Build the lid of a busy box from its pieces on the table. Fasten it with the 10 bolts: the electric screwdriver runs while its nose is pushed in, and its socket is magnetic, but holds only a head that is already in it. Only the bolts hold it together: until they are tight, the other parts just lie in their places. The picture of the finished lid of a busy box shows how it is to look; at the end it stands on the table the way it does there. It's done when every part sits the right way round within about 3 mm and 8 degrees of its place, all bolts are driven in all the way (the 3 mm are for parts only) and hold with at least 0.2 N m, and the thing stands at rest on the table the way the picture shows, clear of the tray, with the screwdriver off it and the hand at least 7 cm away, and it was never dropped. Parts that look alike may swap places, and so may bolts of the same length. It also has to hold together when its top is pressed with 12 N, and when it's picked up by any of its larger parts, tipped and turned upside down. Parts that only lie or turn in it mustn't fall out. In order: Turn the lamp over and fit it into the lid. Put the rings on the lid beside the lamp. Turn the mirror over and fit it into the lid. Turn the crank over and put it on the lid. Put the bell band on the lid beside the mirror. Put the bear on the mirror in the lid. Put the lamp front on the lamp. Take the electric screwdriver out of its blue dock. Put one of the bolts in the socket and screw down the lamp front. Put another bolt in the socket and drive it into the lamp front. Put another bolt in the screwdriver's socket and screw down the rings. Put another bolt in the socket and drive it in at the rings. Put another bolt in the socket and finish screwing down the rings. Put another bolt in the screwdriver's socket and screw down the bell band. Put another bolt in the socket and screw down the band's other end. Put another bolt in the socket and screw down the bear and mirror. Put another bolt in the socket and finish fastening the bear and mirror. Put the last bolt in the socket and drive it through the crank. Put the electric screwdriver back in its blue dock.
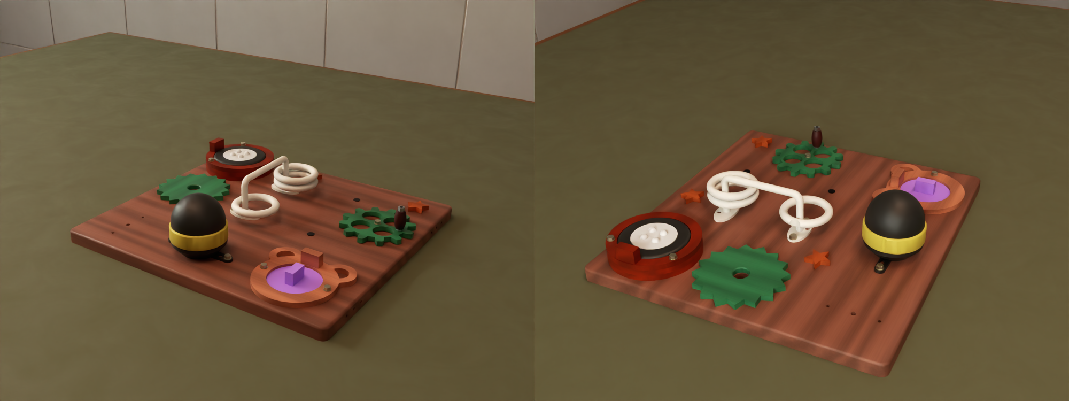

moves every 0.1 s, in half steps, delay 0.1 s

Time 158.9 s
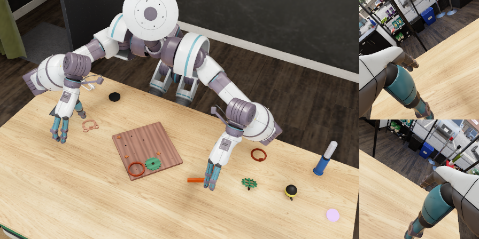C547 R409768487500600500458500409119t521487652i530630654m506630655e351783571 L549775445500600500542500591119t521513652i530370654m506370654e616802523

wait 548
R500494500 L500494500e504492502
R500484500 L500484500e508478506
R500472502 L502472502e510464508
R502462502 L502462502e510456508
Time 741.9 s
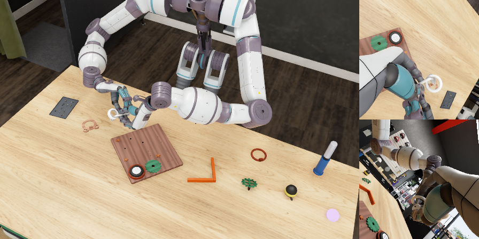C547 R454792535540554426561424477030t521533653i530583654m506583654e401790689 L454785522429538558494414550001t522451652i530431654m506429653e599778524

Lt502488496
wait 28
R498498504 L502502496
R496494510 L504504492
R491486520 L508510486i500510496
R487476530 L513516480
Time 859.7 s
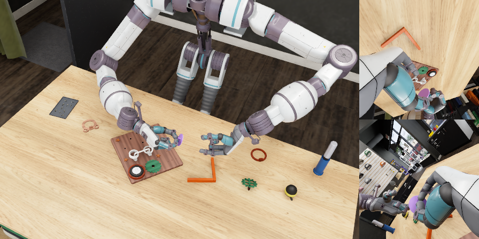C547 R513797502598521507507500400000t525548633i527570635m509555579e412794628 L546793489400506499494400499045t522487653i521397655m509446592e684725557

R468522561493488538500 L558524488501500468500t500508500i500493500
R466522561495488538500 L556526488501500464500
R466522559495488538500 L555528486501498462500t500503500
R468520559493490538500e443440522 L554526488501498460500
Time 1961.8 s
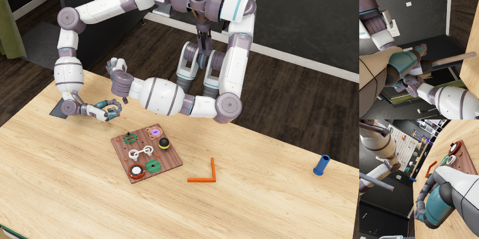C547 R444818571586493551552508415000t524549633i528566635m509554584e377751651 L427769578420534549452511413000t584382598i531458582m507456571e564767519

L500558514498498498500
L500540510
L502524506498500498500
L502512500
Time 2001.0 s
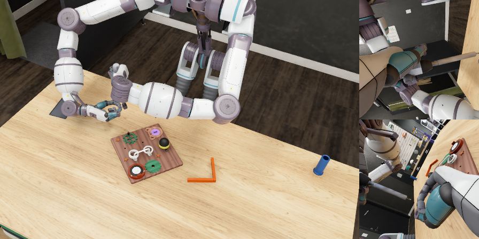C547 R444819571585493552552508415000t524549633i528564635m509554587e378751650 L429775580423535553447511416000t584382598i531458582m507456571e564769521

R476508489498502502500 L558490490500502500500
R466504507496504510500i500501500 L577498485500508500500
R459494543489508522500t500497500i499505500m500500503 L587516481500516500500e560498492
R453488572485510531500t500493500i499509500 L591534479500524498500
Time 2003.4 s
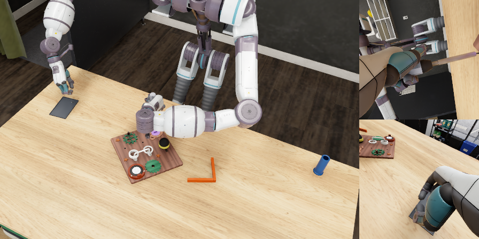C547 R372830603529596504500504400003t524541634i527575636m508554592e379715716 L475805571447535578420511441000t584382598i531458582m507456571e589777523

R490558498497508526500
R494542498497506520500
R498528498500504512500
R498516498500502508500
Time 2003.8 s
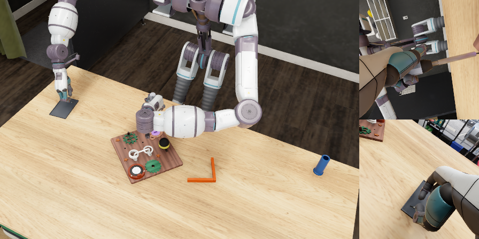C547 R369840602514599502494503400003t524541634i527575636m508554592e379716714 L475805571447535578420511441000t584382598i531458582m507456571e589777523

hold
hold
hold
hold
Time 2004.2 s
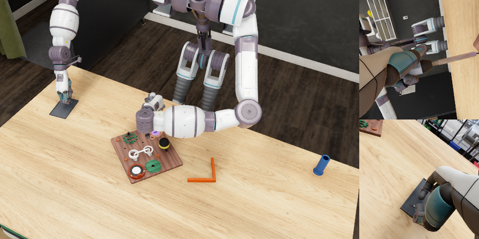C547 R369842602511599501493502400003t524541634i527575636m508554592e379717714 L475805571447535578420511441000t584382598i531458582m507456571e589777523

hold
hold
hold
hold
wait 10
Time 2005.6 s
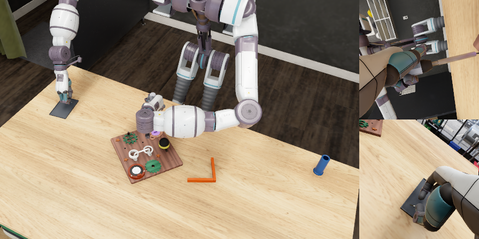C547 R369842602511599501493502400003t524541634i527575636m508554592e379717714 L475805571447534578420511441000t584382598i531458582m507456571e589777523

hold
hold
hold
hold
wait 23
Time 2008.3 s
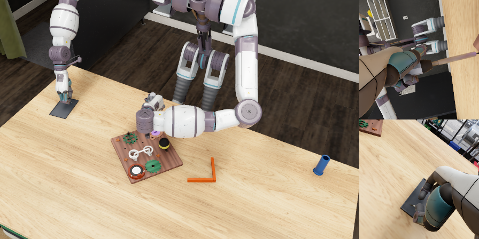C547 R369842602511599501493502400003t524541634i527575636m508554592e379717714 L475805571447534578420511441000t584382598i531458582m507456571e589777523

hold
hold
hold
hold
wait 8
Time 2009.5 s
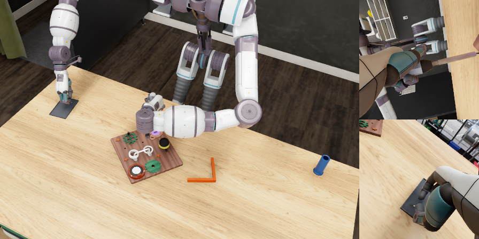C547 R369842602511599501493502400003t524541634i527575636m508554592e379717714 L475805571447534578420511441000t584382598i531458582m507456571e589777523

hold
hold
hold
hold
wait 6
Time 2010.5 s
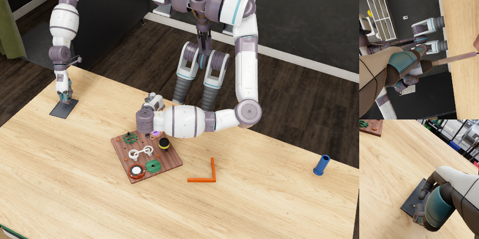C547 R369842602511599501493502400003t524541634i527575636m508554592e379717714 L475805571447534578420511441000t584382598i531458582m507456571e589777523

hold
hold
hold
hold
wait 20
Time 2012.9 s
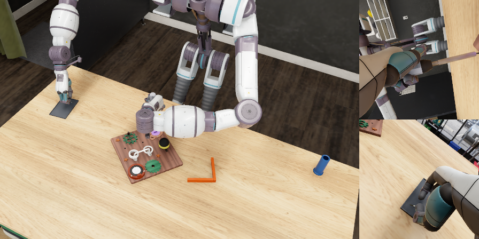C547 R369842602511599501493502400003t524541634i527575636m508554592e379717714 L475805571447534578420511441000t584382598i531458582m507456571e589777523

hold
hold
hold
hold
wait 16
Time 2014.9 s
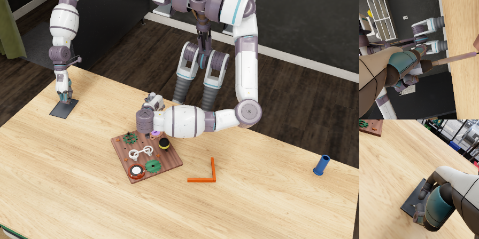C547 R369842602511599501493502400003t524541634i527575636m508554592e379717714 L475805571447534578420511441000t584382598i531458582m507456571e589777523

hold
hold
hold
hold
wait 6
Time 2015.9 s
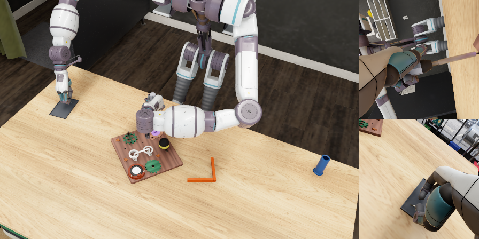C547 R369842602511599501493502400003t524541634i527575636m508554592e379717714 L475805571447534578420511441000t584382598i531458582m507456571e589777523

hold
hold
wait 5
R502502500t500502500i500499500 L500500500
R504504500 L500502502
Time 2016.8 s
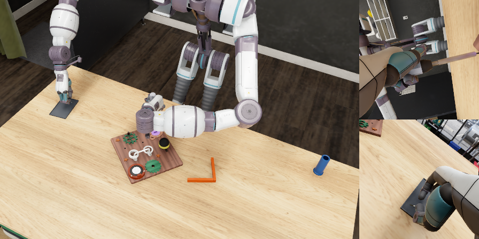C547 R369842602511599501493502400003t524541634i527575636m508554592e379717714 L475805571447534578420511441000t584382598i531458582m507456571e589777523

R508510502 L500508502
R512518502500502500500 L500512500
R514522502 L500514500
R510520500 L502512500
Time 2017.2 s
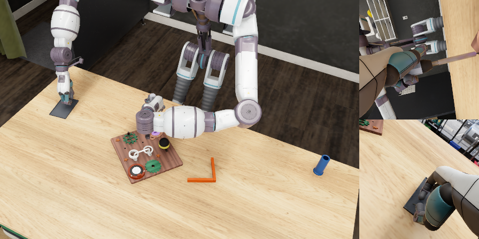C547 R371846602511599502492502400001t524543634i527574636m508554592e378718713 L475807571447534578420511441000t584382598i531458582m507456571e589778523

R504516500 L502508498
R500516500 L500504498
R500512500
R500508500 L500500500
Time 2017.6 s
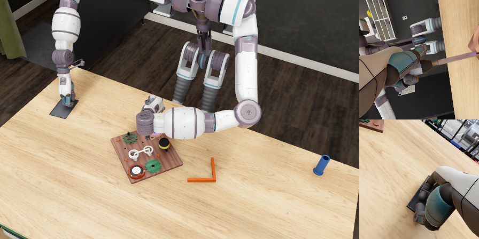C547 R372849602511599501493502400000t524543633i527574636m508554592e378719711 L475809571447534578420511441000t584382598i531458582m507456571e589778524

R500504502 L502500500
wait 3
Rt501499500
hold
hold
L498500500
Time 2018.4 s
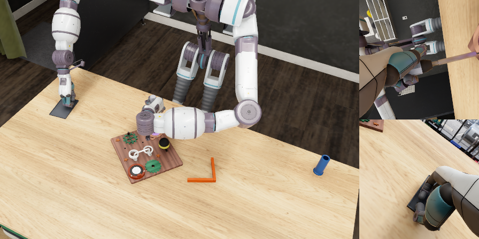C547 R372849602511599501493502400000t524543633i527574635m508554592e378719711 L475809571447534578420511441000t584382598i531458582m507456571e589778524

hold
Rt500499501
L500500500
Ri499501500 L500502500
hold
Rt499498501
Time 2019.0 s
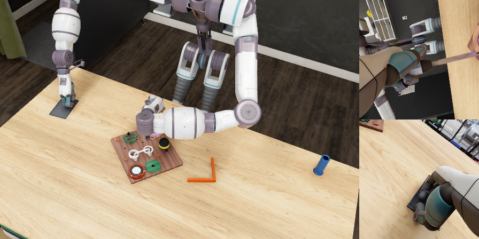C547 R372849602511599501493502400000t524543633i527574635m508554592e378719711 L475809571447535578420511441000t584382598i531458582m507456571e589779524

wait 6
Rt499497501
Ri499500501
hold
L500500500
L500502498
L500504498
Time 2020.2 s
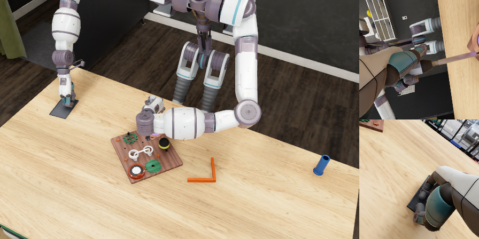C547 R372849602511599501492502400002t524542633i527574635m508554592e378719711 L475809571447534578420511441000t584382598i531458582m507456571e589779524

L500506500
L500506500
L498506500
Rt500499501 L500508500
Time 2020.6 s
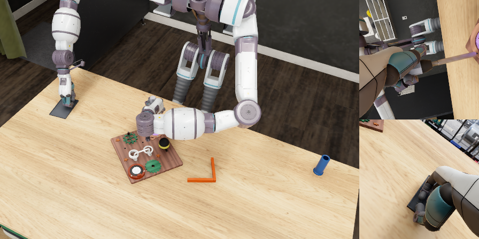C547 R372849602511599501492502400002t524542633i527574636m508554592e378719711 L475810571447535578420511441000t584382598i531458582m507456570e589779524

L500510500
hold
hold
L500506500
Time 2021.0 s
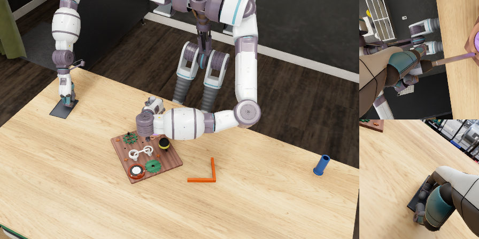C547 R372849602511599501493502400002t524542633i527574636m508554592e378719711 L475811571448535577420511441000t584382598i531458582m507456570e588779524

hold
Rt501499502
hold
Ri500500499
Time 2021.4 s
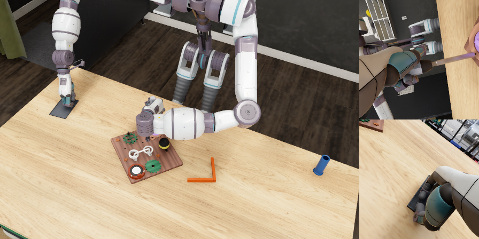C547 R372849602511599501493502400001t524543634i527574636m508554592e378719711 L475811571448536577420511441000t584382598i531458582m507456570e588779524

L500506500
Rt500499501
L500506498
L500506498
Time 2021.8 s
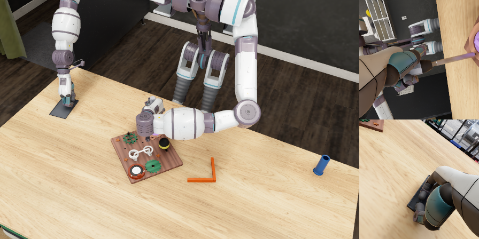C547 R372849602511599502493502400001t524543634i527574635m508554592e378719711 L475811571448536577420511441000t584382598i531458582m507456570e588779524

hold
Rt500498500
L500508498
hold
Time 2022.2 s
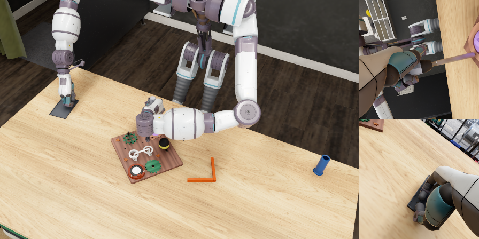C547 R372849602511599502493502400001t524543633i527574635m508554592e378719711 L475812571448536577420511441000t584382598i531458582m507456570e588779524

Ri500500501 L500508500
hold
hold
hold
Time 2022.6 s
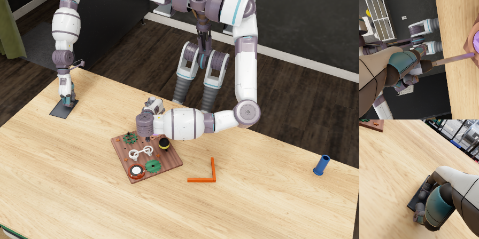C547 R372849602511599501493502400001t524542633i527574635m508554592e378719711 L475812571448536577420511441000t584382598i531458582m507456570e588779524

hold
Rt500499501
hold
hold
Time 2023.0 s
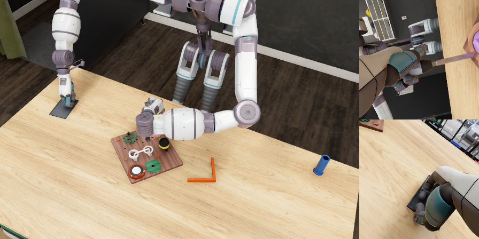C547 R372849602511599501492502400001t524543633i527574635m508554592e378719711 L475812571448536577420511441000t584382598i531458582m507456570e588779524

hold
L500508498
hold
hold
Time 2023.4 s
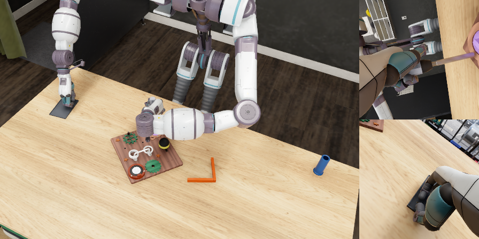C547 R372849602511599501493502400001t524543633i527574636m508554592e378719711 L475812571448536577420511441000t584382598i531458582m507456570e588779524

L502506500
L502508500
hold
Rt500499502i499500500
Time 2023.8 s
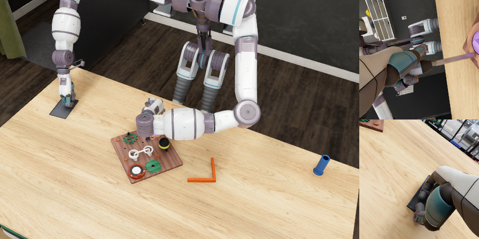C547 R372849602511599501493502400001t524543633i527574636m508554592e378719711 L475812571448536577420511441000t584382598i531458582m507456570e588779524

L500508500
hold
Rt500499501
Ri500500499
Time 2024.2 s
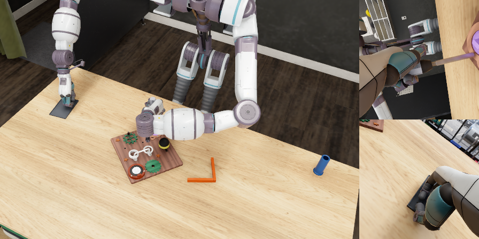C547 R372849602511599502493502400001t524543634i527574636m508554592e378719711 L475812571448536577420511441000t584382598i531458582m507456570e588779524

Ri500500499
Ri500500501
Ri500500501
Rt500498500
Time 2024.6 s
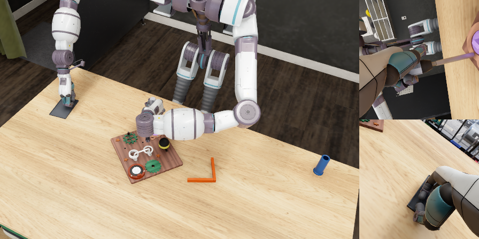C547 R372849602511599502493502400001t524543634i527574636m508554592e378719711 L475813571448536577420511441000t584382598i531458581m507456570e588779524

hold
Ri500500499
hold
hold
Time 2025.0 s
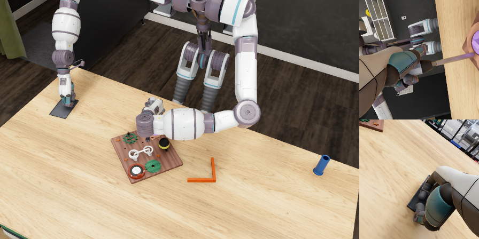C547 R372849602511599501492502400001t524543633i527574635m508554592e378719711 L475813571448536577420511441000t584382598i531458582m507456570e588779524

hold
hold
hold
hold
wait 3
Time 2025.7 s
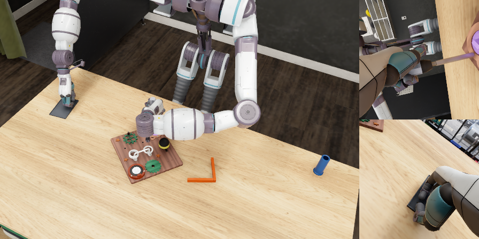C547 R372849602511599502493502400001t524543633i527574635m508554592e378719711 L475813571448536577420511441000t584382598i531458582m507456570e588779524

hold
hold
Rt500499502
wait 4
Rt500498501
hold
hold
Rt500498500
hold
hold
hold
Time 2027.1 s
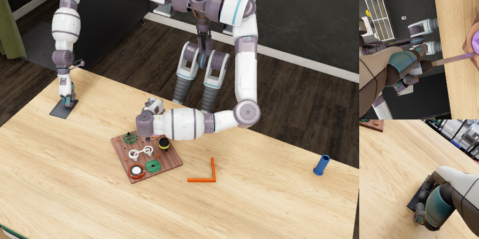C547 R372849602511599502493502400001t524543633i527574635m508554592e378719711 L475813571448536577420511441000t584382598i531458582m507456570e588779524

hold
L500504500
L500498500
L490498502502500494500
L474506503501500478500
L458514503499500464500
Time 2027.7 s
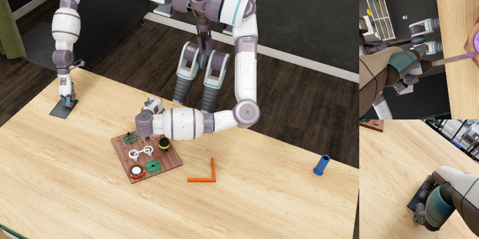C547 R372849602510599502493502400001t524542633i527574635m508554592e378719711 L473812572450539577421516441000t584382598i531458582m507456570e585779524

Rt501499502 L450520502499500460500
L452524504499500458500
L454528504497498458500
Rt500499501 L464524503497498466500
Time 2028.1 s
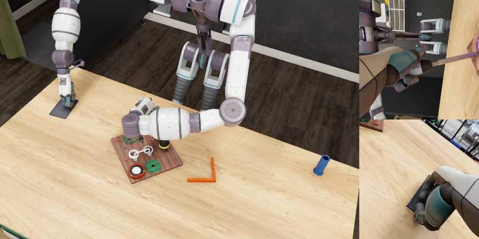C547 R372849602511599502492502400001t525543634i527574635m508554592e378719711 L464817572464553577429537441000t584382598i531458582m507456570e569776524

L480512501
Rt499499501
L502494500500500500500
L500492500
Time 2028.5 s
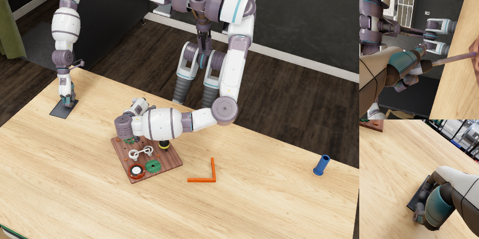C547 R372849602511599502492502400001t525543634i527574635m508554592e378719711 L462819572467556576432542440000t584382598i531458582m507456570e564776524

L498492500
L498494500
hold
hold
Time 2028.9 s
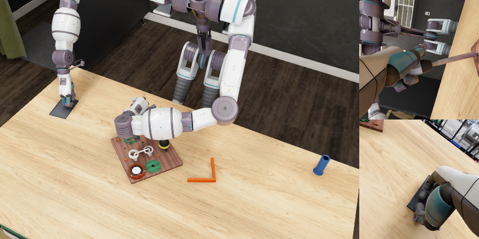C547 R372849602511599502492502400001t524543634i527574635m508554592e378719711 L461817572468555577432542440000t584382598i531458582m507456570e564776524

Rt500499500
hold
hold
Rt499499500
hold
hold
hold
hold
Rt500499501
hold
hold
hold
hold
Rt500499502
hold
Rt499499502
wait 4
Rt500498500
hold
hold
hold
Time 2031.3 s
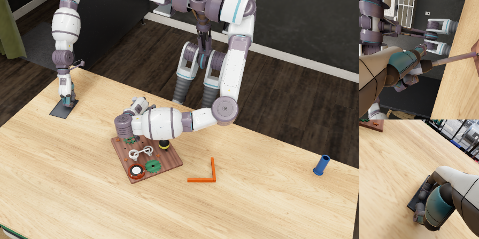C547 R372849602511599502492502400001t524543634i527574635m508554592e378719711 L461817572467555577432542440000t584382598i531458582m507456570e564776524

hold
hold
hold
hold
Rt499499501
hold
hold
hold
hold
hold
hold
Rt500499502
hold
hold
hold
hold
hold
Rt500498501
hold
hold
hold
Rt499498500
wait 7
Rt500499501
hold
hold
hold
hold
Rt500499502
Rt500502501i500498501
Rt500504500i500496500
Rt500505500i501495500
Rt500504500i501495500
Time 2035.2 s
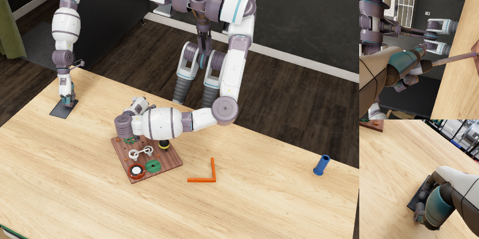C547 R372849602511599502492502400000t524545633i527572635m508554592e378719711 L461817572468555577432542440000t584382598i531458582m507456570e564776524

Rt500503500i500496501
Rt500503500i500496500
Rt500499500i500499500
Rt500502499i500498499m500500498
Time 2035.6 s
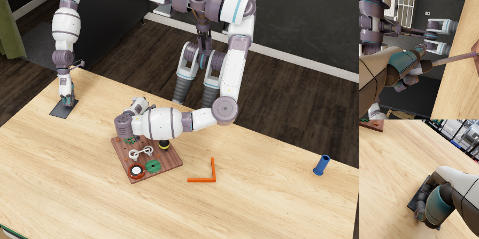C547 R372849602511599501493502400000t524549633i528567635m508554592e378719711 L461817572468555577432542440000t584382598i531458582m507456570e564776524

Rm500500496
hold
Rm500500496
Rm500500496
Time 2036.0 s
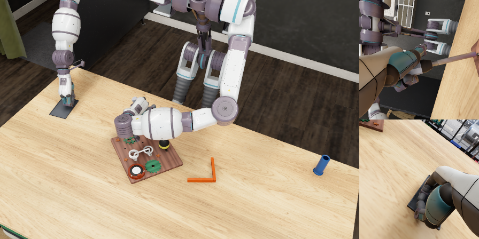C547 R372849602511599501492502400000t524549633i528566635m508554589e378719711 L461817572468555577432542440000t584382598i531458582m507456570e564776524

hold
Rm500500498
hold
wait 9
R500500502
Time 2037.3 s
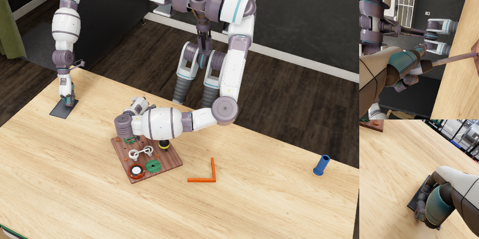C547 R372849602511599501492502400000t524549633i528566635m509554585e378719711 L461817572468555577432542440000t584382598i531458582m507456570e564776524

R500494502
R500486500
R500478498500498502500
R504468494498488506500
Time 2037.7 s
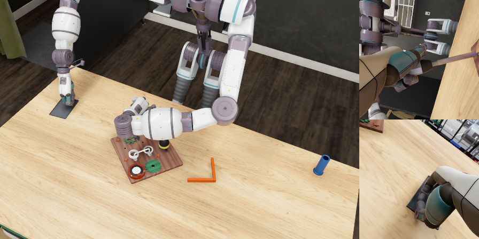C547 R372847602510599501493502400000t524549633i528566635m509554585e378718712 L461817572468555577432542440000t584382598i531458582m507456570e564776524

R508458490496480512500
R512448486493474516500
R514444486493470520500
R515442484493468520500
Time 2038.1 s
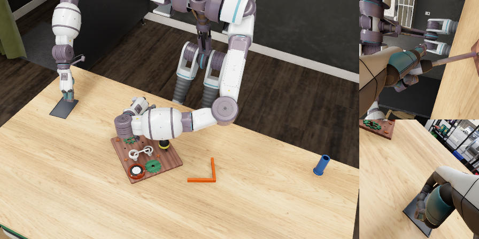C547 R373837600499600498510498401000t524549633i528566635m509554585e380714716 L461817572468555577432543440000t584382598i531458582m507456570e564776524

R513444484493468520500
R515448482493468518500
R519456481491468518500
R519460477489468518500
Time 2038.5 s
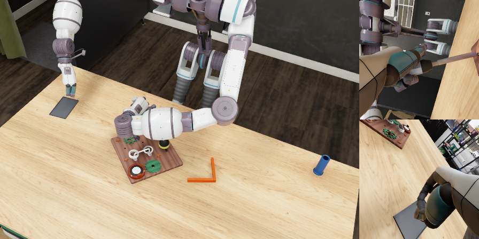C547 R376826596486599491533496406000t524549633i528566635m509554585e381712719 L461817572468555577432543440000t584382598i531458582m507456570e564776524

R521466475489468518500
R521472473487468516500
R523478469488468514500
R523482465486468514500
